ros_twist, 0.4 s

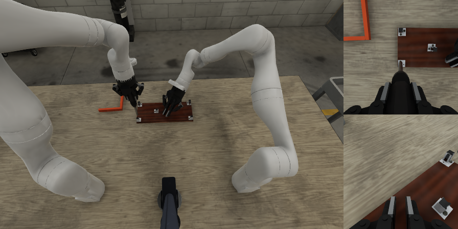R 427 -7 50, -60 51 -62, 64 76 0, 13. L 415 152 206, 5 0 -100, 0 -100 0, 28. Camera -90 -4 813, 55 -3 -84, -5 -100 0

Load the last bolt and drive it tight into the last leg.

right_twist: {linear: {x: 0.052, y: -0.115, z: 0.057}, angular: {x: -0.13, y: -0.07, z: -0.06}}
right_gripper: {position: 0.010}
left_twist: {linear: {x: -0.002, y: -0.002, z: 0.005}, angular: {x: 0.00, y: 0.00, z: 0.00}}
left_gripper: {position: 0.000}
